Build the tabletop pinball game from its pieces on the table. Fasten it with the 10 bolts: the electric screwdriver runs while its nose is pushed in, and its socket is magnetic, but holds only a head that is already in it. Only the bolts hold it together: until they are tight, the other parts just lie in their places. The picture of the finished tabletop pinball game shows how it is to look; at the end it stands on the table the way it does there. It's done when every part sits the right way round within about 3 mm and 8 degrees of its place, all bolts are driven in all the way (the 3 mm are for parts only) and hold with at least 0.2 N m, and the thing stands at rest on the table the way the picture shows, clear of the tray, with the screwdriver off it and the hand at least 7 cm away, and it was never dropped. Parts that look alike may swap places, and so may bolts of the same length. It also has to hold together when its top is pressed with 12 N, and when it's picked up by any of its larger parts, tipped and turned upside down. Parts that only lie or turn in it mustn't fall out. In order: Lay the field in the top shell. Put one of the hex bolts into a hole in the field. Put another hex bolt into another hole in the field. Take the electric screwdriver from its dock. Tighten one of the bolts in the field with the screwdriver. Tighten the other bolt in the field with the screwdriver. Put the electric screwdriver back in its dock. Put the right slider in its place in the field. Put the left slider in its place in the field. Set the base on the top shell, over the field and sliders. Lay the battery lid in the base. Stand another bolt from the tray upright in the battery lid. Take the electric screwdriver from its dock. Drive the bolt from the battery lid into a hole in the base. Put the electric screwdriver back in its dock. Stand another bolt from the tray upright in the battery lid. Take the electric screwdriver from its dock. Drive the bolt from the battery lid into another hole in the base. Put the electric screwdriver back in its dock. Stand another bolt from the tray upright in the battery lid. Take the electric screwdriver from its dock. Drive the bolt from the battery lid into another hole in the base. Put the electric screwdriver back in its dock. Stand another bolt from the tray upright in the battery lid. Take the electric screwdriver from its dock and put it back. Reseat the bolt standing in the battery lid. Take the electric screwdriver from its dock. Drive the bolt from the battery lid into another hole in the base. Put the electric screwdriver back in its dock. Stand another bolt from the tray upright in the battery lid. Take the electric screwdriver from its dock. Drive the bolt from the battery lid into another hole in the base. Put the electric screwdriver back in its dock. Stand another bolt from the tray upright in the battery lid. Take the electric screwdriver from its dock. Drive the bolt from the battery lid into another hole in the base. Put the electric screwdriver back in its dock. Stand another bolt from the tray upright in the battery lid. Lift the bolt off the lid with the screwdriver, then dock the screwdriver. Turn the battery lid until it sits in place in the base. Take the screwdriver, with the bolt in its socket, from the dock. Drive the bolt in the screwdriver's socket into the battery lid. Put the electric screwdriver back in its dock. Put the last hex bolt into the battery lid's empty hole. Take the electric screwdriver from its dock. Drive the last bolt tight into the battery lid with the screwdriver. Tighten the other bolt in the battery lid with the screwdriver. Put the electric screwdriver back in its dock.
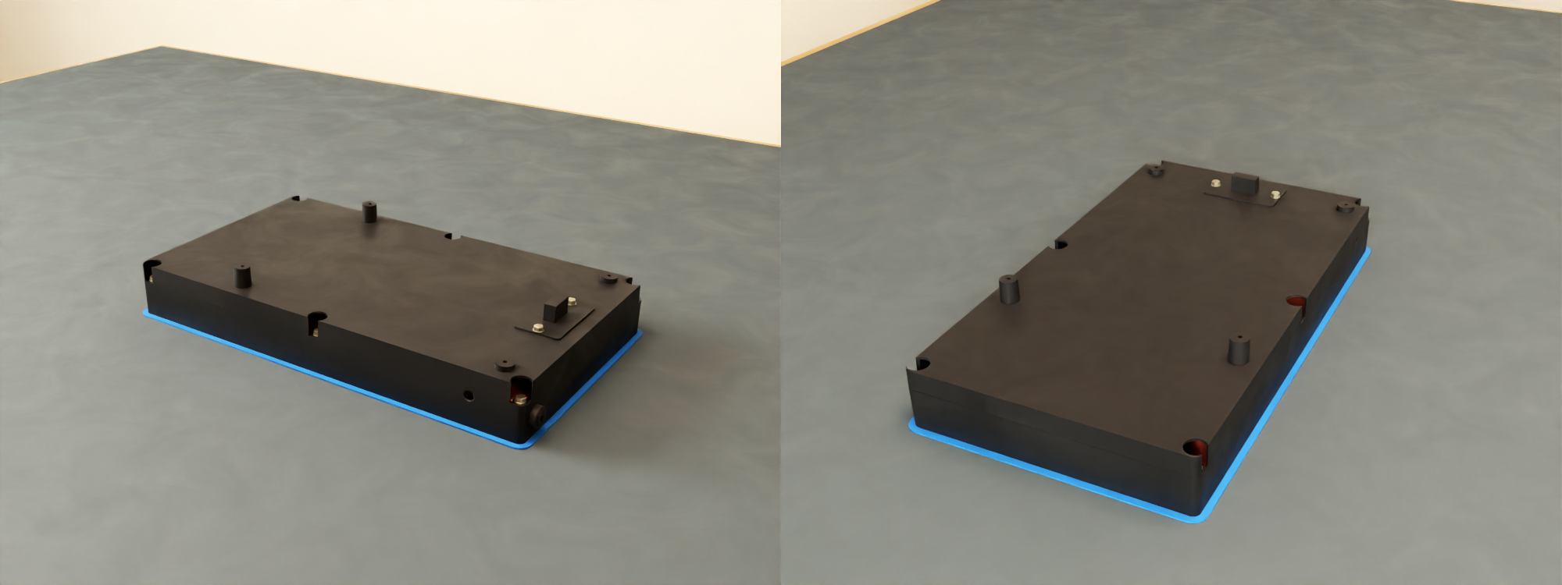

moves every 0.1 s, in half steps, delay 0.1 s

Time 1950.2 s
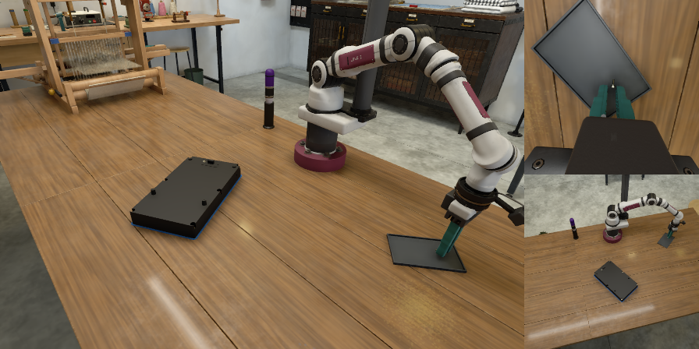C532 R606637385494600507580501560011

hold
R500502500
hold
hold
R500502500500498500488
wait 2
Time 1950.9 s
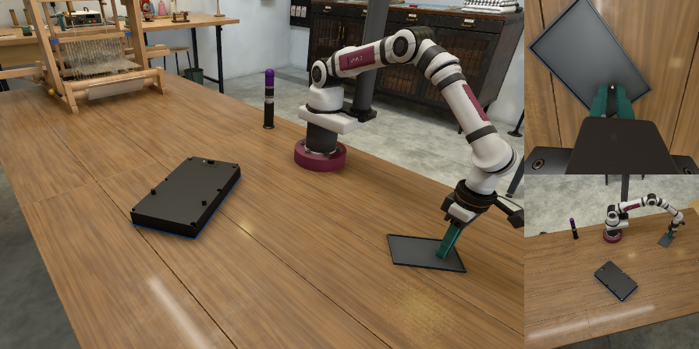C532 R606638385494600506580501560011

hold
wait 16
R500500500
R498486499
R491470500502496501500
R459464501507480508500
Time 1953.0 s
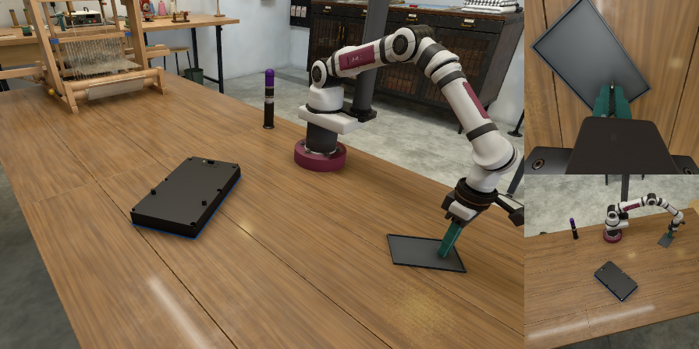C532 R606636385494600506579501561006

R422466503514464516500
R401472505519454519500
R393476508523448521500
R392480514526446520500
R392482519529446517500
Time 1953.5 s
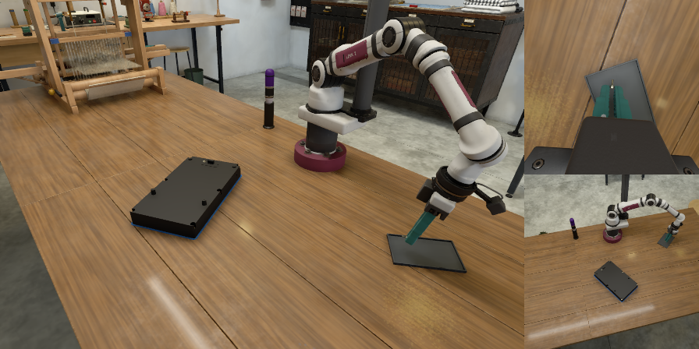C532 R583628387477596515551498586006

R392482523533446515500
R391484527537446515500
R393484533541446512500
R393482537543446508500
R396480541545448505500
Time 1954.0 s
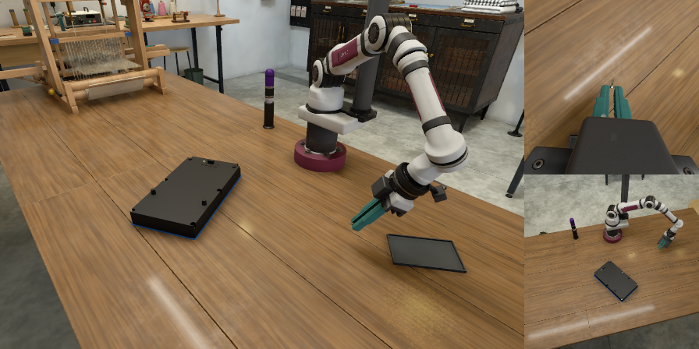C532 R553623394457586528504471596006

R400482545547450504500
R407486549550450503500
R412488554552452500500
R414488555553454498500
R415490555554456496500
